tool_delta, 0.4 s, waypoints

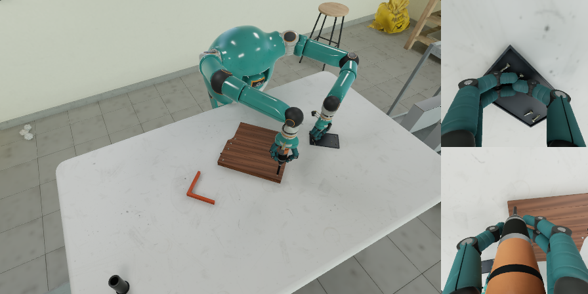R 249 901 690, 0 100 -1, -92 0 40, 25, tips 0 -22 145, 12 21 146, -12 20 146. L 499 1063 948, -1 100 0, 87 1 49, 0, tips 0 5 129, 12 -4 130, -12 -4 130. Base. Camera 1065, -1 77 64, 100 1 0

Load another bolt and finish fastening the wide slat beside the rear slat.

R501501505500500500485t500515494i500488496m500490497 L500500493t500498499i500501500m500501500
